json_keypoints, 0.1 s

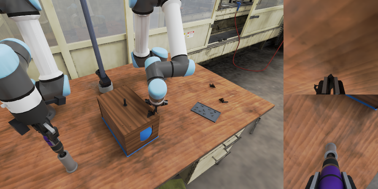R 464 -315 989, 0 0 -100, 87 50 0, 34. L 364 189 808, -44 32 -84, -58 -81 0, 7. Camera 861 -183 1394, -67 38 -64, 50 87 -2
{"right": {"points": [463.7, -314.8, 1109.0, 440.4, -328.1, 989.0, 486.8, -301.3, 989.0]}, "left": {"points": [417.3, 150.2, 908.9, 356.4, 177.5, 808.3, 372.3, 199.8, 808.4]}}

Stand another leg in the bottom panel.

{"right": {"points": [463.5, -315.0, 1110.0, 444.6, -325.7, 990.0, 482.6, -303.8, 990.1]}, "left": {"points": [417.2, 151.3, 913.0, 358.5, 181.6, 812.3, 370.1, 197.8, 812.4]}}
